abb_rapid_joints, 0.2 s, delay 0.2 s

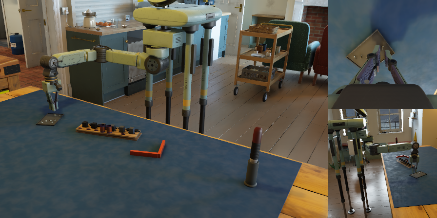R joints 83 93 -88 86 -87 92 -78, 663 -371 57, 0 0 -100, -99 16 0, 11. Torso joints 612. Base. Camera 1718 994 707, -79 -49 -37, -54 84 2
MoveAbsJ [83.4,92.5,-88.0,85.8,-87.3,92.4,-78.1], vmax, fine, tool0;
g_MoveTo 11.2;
Set_torso [612.2];
Set_base [0.0,0.0,0.0];

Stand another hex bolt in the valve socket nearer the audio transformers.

MoveAbsJ [83.5,90.7,-89.9,86.5,-89.2,90.2,-77.5], vmax, fine, tool0;
